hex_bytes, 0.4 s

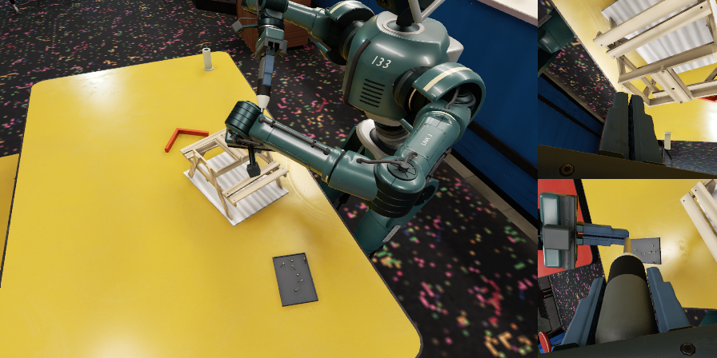R -11 468 820, -11 71 -70, -25 66 71, 36. L -30 578 695, 8 81 58, -99 0 14, 2. Base. Camera 885, 0 70 71, 100 0 0

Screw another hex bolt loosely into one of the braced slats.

8018047FE7F17FE200FFF7D37EF808800800800FFE800800800
